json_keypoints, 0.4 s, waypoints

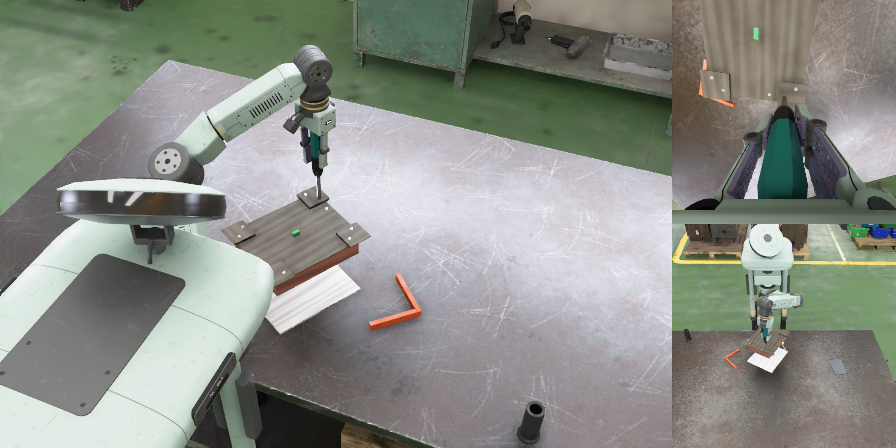R 751 -10 324, 1 -1 -100, 41 91 -1, 27. Base. Camera -530 -610 1448, 67 29 -69, 39 -92 -1
{"arm": {"points": [750.2, -9.0, 443.6, 741.4, -31.6, 323.8, 760.7, 11.4, 323.5]}, "base": [0.0, 0.0, 0.000]}

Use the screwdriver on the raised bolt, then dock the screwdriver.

{"arm": {"points": [751.6, -9.3, 447.0, 747.0, -19.0, 327.0, 755.4, -0.9, 326.9]}, "base": [0.4, -0.2, 0.000]}
